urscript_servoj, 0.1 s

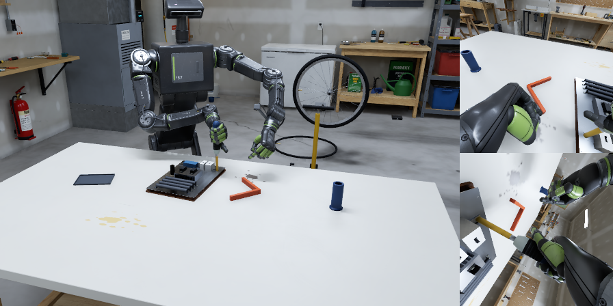R joints 37 6 -59 90 -37 -79 -10, 583 -65 919, 60 -75 -26, 77 64 -4, 0, tips 65 96 78, 21 31 70, 5 29 60, -11 28 55, -27 37 70. L joints 74 30 -95 57 119 -31 13, 638 96 858, -17 -62 -77, -98 15 10, 0, tips 21 -44 80, 17 -47 124, 6 -44 74, -10 -40 66, -22 -38 60. Torso joints 425. Base. Camera 2036 -596 1476, -86 37 -36, 39 92 0
servoj([0.6470, 0.1088, -1.0343, 1.5789, -0.6543, -1.3781, -0.1744]) # right
rq_move(255) # right
set_thumb([0.065, 0.096, 0.078]) # right
set_index([0.021, 0.031, 0.070]) # right
set_middle([0.005, 0.029, 0.060]) # right
set_ring([-0.011, 0.028, 0.055]) # right
set_little([-0.027, 0.037, 0.070]) # right
servoj([1.2955, 0.5187, -1.6613, 0.9999, 2.0751, -0.5402, 0.2225]) # left
rq_move(255) # left
set_thumb([0.021, -0.044, 0.080]) # left
set_index([0.017, -0.047, 0.124]) # left
set_middle([0.006, -0.044, 0.074]) # left
set_ring([-0.010, -0.040, 0.066]) # left
set_little([-0.022, -0.038, 0.060]) # left
set_torso([0.425])
set_base([0.000, 0.000, 0.0000])

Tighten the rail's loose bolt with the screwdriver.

servoj([0.6443, 0.1087, -1.0406, 1.5698, -0.6638, -1.3749, -0.1656]) # right
rq_move(254) # right
set_thumb([0.064, 0.096, 0.080]) # right
set_index([0.021, 0.030, 0.066]) # right
set_middle([0.005, 0.031, 0.059]) # right
set_ring([-0.011, 0.029, 0.053]) # right
set_little([-0.027, 0.038, 0.067]) # right
servoj([1.2951, 0.5173, -1.6604, 0.9968, 2.0762, -0.5422, 0.2210]) # left
set_thumb([0.022, -0.044, 0.080]) # left
set_middle([0.006, -0.043, 0.075]) # left
set_ring([-0.010, -0.040, 0.065]) # left
set_base([0.000, 0.000, 0.0002])
